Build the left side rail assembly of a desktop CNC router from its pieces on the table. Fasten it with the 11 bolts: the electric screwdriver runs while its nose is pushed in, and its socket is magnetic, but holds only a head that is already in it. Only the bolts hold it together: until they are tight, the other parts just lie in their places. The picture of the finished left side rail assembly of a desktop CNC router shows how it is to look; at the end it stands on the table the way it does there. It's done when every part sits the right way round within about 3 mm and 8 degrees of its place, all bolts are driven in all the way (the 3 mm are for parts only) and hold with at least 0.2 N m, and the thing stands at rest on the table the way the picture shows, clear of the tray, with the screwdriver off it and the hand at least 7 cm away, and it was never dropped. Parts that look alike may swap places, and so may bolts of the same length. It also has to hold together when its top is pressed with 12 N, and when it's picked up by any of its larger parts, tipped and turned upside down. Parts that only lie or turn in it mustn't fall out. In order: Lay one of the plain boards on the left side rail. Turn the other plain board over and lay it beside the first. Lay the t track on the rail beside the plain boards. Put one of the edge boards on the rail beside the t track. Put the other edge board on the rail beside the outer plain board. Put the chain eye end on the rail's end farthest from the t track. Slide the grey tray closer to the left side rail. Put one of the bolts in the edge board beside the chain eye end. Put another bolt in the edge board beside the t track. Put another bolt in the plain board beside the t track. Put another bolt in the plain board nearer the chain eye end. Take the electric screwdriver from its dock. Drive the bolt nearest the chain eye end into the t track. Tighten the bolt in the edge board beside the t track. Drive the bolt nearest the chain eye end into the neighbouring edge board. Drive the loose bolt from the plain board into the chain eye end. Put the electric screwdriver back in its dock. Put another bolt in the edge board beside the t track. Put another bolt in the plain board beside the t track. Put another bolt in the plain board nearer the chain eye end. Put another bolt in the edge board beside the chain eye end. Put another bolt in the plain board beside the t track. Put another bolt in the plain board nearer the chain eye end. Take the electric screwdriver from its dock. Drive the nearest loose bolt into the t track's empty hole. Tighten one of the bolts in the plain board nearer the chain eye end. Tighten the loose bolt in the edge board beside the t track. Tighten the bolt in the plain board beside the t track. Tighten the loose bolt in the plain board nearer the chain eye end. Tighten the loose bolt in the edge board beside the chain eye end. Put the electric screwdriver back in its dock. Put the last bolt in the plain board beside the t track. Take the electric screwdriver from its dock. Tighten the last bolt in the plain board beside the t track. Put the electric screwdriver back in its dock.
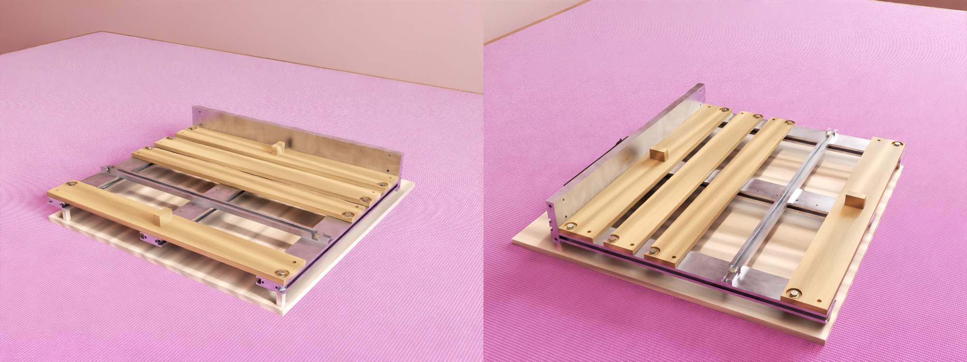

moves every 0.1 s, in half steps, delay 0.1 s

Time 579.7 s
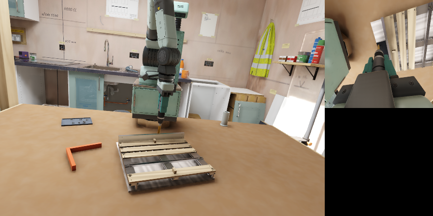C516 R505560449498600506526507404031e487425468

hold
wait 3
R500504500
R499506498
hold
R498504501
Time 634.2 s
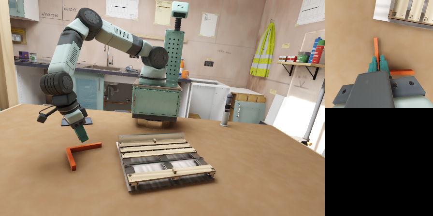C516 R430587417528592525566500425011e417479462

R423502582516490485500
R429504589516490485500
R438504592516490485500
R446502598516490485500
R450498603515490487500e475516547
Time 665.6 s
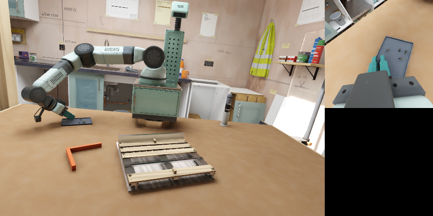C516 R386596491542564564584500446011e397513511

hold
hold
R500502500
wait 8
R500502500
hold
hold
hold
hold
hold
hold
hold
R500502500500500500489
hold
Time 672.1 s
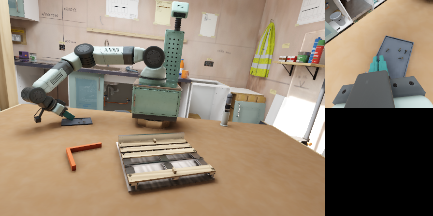C516 R386597491542564564584500446006e397513510

R503458495498500501500e498474513
R510446472496504501500
R521444445493506504500
R531456417488506508500
R536472401486508510500e503482468
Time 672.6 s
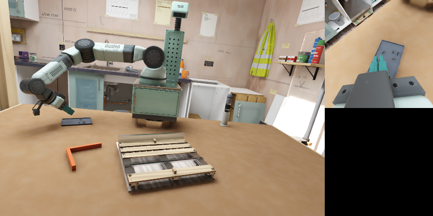C516 R389586485542567562583500444006e397505511

R539486394486510510500
R539494390486510510500
R540498391485510511500e506500450
R544500397485510511500
R547502400485510511500
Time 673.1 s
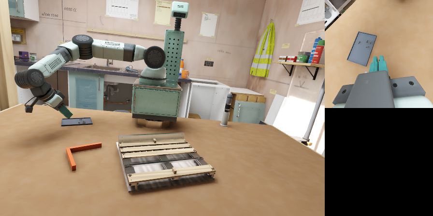C516 R399582457538578549578501438006e398502499

R550502399485510513500e509500455
R557502405485510513500
R562504410485510513500
R567502412483510514500
R576502414484510515500e516494455
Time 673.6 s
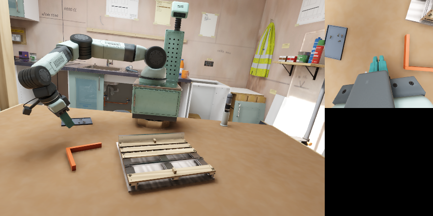C516 R413582431532588535572501431006e401502486

R583504422486510515500
R586506434487510512500
R594502438487510512500e521488454
R594500444488510514500
R598500451488510514500
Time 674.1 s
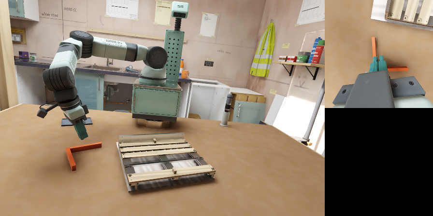C516 R436583411522595520565501424006e406499474

R602500456488508514500e534484446
R601500463488508514500
R604500470490510514500
R602500479490510516500e549478441
R602498485488510516500
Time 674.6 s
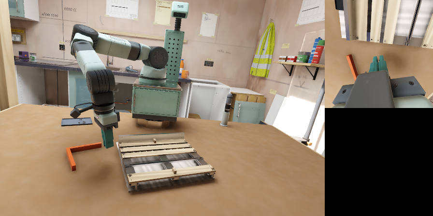C516 R463584400510599508559501419006e417493458

R602500498488510516500e560476442
R604500510488510516500
R603500521490510516500e572480442
R601498530491510517500
R601500542491512517500e587488444
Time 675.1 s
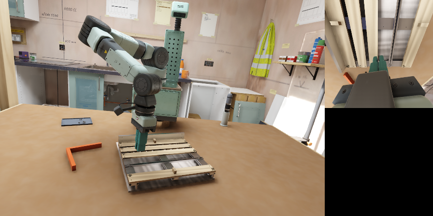C516 R491583400495600497551500414006e434487442

R594500548491512517500
R593500557491510517500e598498451
R587500559493508517500
R588502563493510517500
R583504560493510517500e615512467
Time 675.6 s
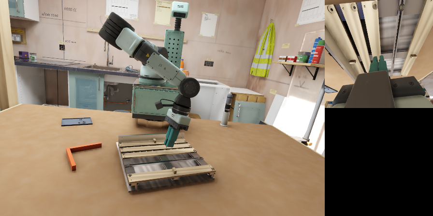C516 R517583413478597489543500410006e460485429

R579506559495510516500
R570508552496508514500
R562510546495506512500e593522490
R546512534497506509500
R530516522
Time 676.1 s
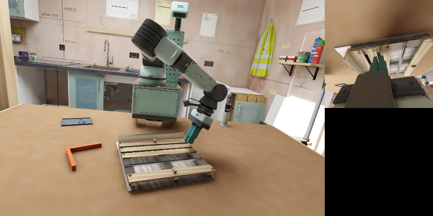C516 R537585428464592486536499407006e489489423

R516518512
R506514505500500500500
hold
hold
hold
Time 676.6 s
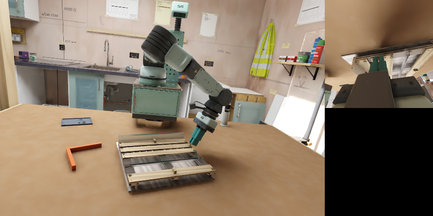C516 R541588431462591486534500406006e496492423

hold
hold
hold
hold
hold
hold
hold
hold
hold
hold
hold
hold
hold
hold
hold
hold
hold
hold
R501504502
R501506502
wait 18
R498500501
R496500501501502498500
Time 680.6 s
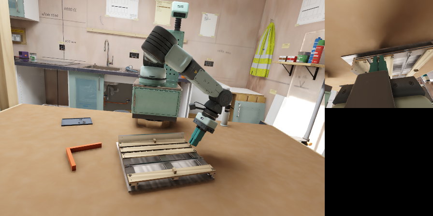C516 R541589431462591486534500406006e496493423

R496500501501504496500
hold
hold
hold
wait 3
R502500499499502504500
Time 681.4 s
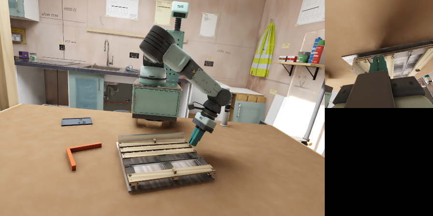C516 R541589432463592487532499405006e494493423

R504500499498504507500
R504500499498502507500
hold
hold
hold
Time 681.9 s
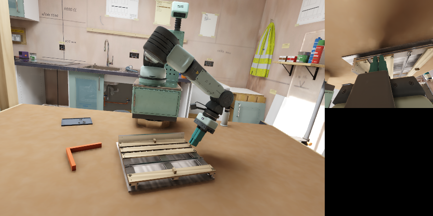C516 R541589431459590486531500405006e498493423

hold
hold
hold
hold
hold
R500502500
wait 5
R500502500
hold
hold
hold
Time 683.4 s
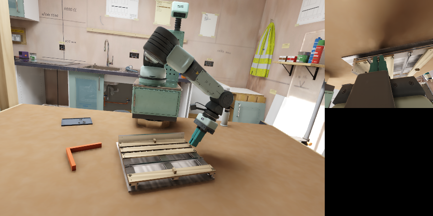C516 R541590431459590486531500405006e498493423

hold
hold
hold
R500502500
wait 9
Re641332572
hold
R503494491
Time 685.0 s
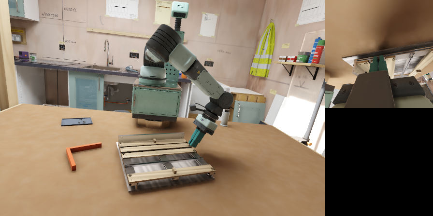C516 R541591433458590487533501406006e506485426

R503498495
R498504501
hold
hold
hold
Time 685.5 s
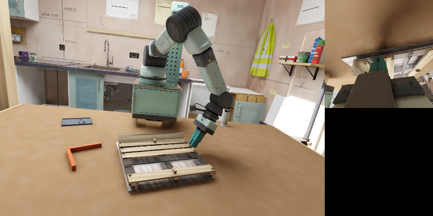C516 R541591431459590486531500405006e515473432

R500500500
hold
R500502500
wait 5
R500502500
hold
hold
hold
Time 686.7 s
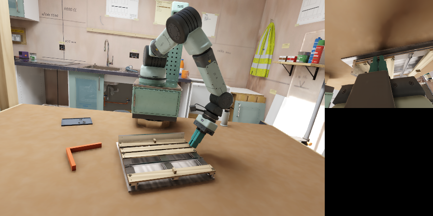C516 R541591431459590486531500405006e516473432

hold
R500500500500500500515
R500500500500500500505
hold
hold
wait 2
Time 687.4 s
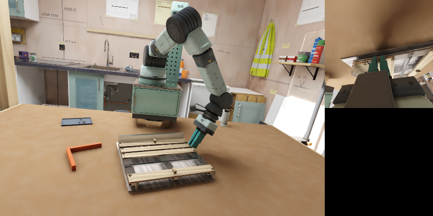C516 R541591431459590486531500405011e516473432

hold
hold
hold
hold
hold
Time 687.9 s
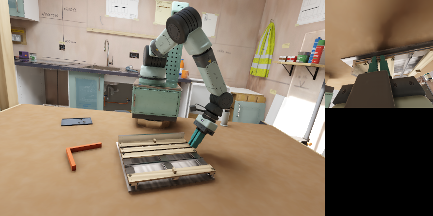C516 R541591431459590486531500405011e516473432

hold
hold
hold
hold
hold
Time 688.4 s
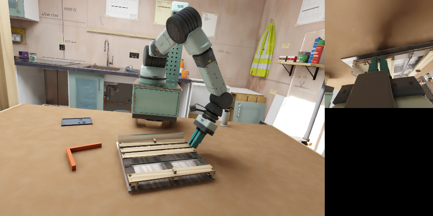C516 R541591431459590486531500405011e516473432

hold
hold
hold
hold
hold
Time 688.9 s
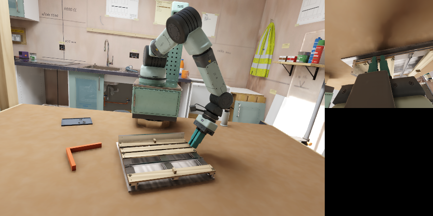C516 R541591431459590486531500405011e516473432

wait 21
R500498500
R500484500
R499468498
R479464487501506502500
R452472473499512504500
R426484458497516505500
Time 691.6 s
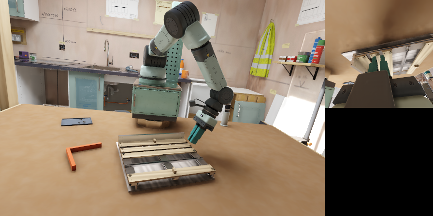C516 R538585429458590487528500404011e513469433

R414492451498516507500e439490492
R406498445498518507500
R405502443500520506500
R404504448500520508500
R404504454499518509500
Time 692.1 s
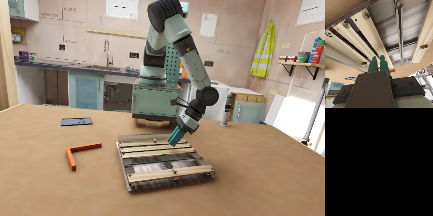C516 R514584416451587494512500401011e498466431

R403504463499518509500e446506496
R398502468499520509500
R395504478500520508500
R397502484500520508500
R396504494500520508500e447504504
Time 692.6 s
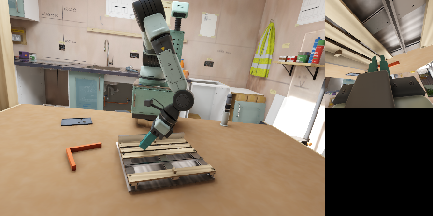C516 R487585407445583503494500400011e484467430

R397504505500520508500
R397504513500518508500
R396504517500518508500
R395504526502518508500e445502513
R397504532502518506500
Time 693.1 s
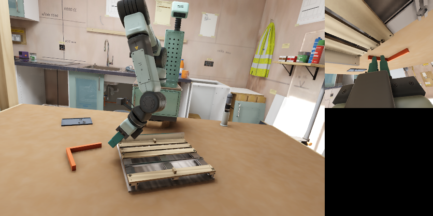C516 R459586410440579515476500403011e471468432

R398502542502520508500
R407500552502520508500
R412502562502520508500e453500519
R421506568502520508500
R429508574504520507500
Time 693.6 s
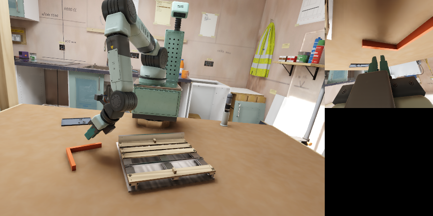C516 R433587423439575527458499409011e457468436

R434508583504520507500
R438506592504522507500
R446506596504520507500e460504521
R451504601504520507500
R458502603506520506500
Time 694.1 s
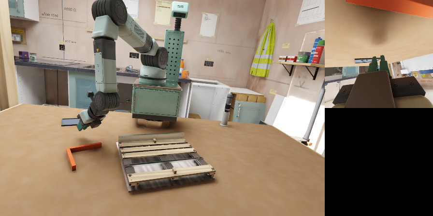C516 R416589447441569541442499418011e447468441

R464502593506518505500
R466504586504516505500e467506521
R472506573504512505500
R479510561503510503500
R486514542502508501500
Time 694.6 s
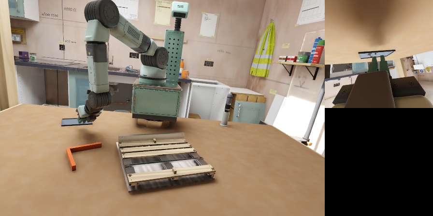C516 R407590470445565552431499428011e438470446

R491516524502506501500
R494510508
R499504502
hold
hold
hold
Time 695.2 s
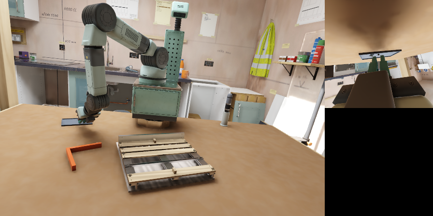C516 R405593475446564555428500430011e435474446

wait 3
R497500503
R488500514499500498500
R480500523
R475500529
R475502529
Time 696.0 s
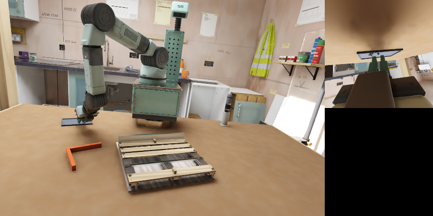C516 R402593478447564555429500430011e434473447

R479506521
R487508512
R492512507e487512506
R499514502
hold
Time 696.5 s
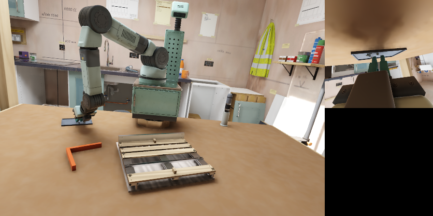C516 R398595482447564555428500430011e430475450

R500502500
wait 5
R500502500
hold
hold
hold
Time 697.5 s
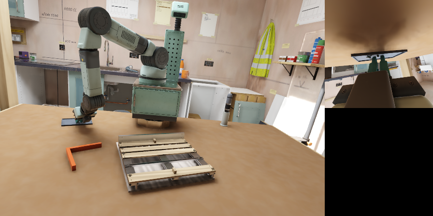C516 R398596482447564555428500430011e430476450

hold
R500502500
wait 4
R500502500
hold
hold
hold
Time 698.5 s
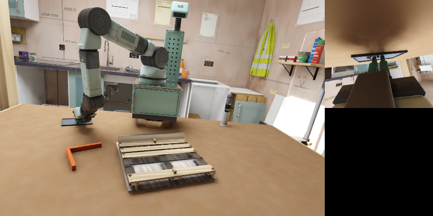C516 R398596482447564555428500430011e430477449

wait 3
Re559504448
hold
hold
R501500502
R502502499
